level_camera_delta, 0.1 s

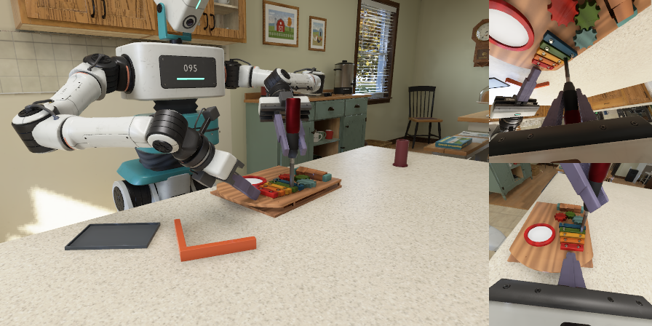R 15 243 676, 59 64 50, 65 0 -76, 0. L 113 147 708, 7 58 -81, 100 0 9, 29. Base. Camera 283, 0 25 97, 100 2 0

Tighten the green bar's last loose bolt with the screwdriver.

R499503500500500501501 L492483508500500500471 B500500500
